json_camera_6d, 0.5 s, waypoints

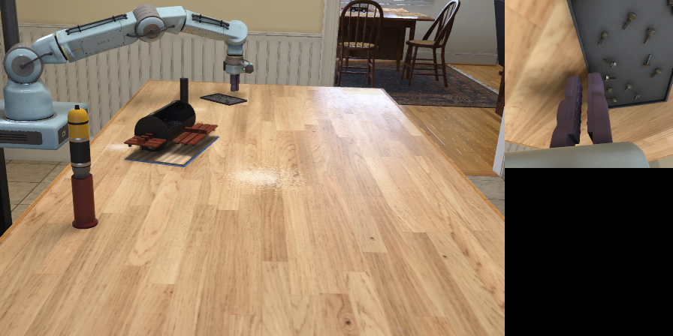R -67 -295 2131, -3 94 34, -66 24 -71, 7. Base. Camera 488, 3 -94 -34
{"arm": {"position": [-0.067, -0.295, 2.131], "rotation": [0.752, 0.250, -0.610, -0.658, 0.237, -0.715], "gripper": 0.007}, "base": [0.000, 0.000, 0.000]}

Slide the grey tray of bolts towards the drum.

{"arm": {"position": [-0.075, -0.273, 2.143], "rotation": [0.752, 0.250, -0.610, -0.658, 0.237, -0.715], "gripper": 0.009}, "base": [0.000, 0.000, 0.000]}
